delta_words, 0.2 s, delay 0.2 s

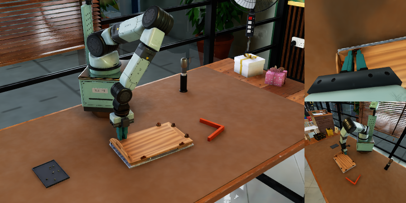R -152 838 1333, -5 100 8, 87 0 49, 13. Camera 875, -1 45 89, 100 2 0

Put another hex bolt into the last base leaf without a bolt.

R right 1 down 2 tipaway 1 close 4
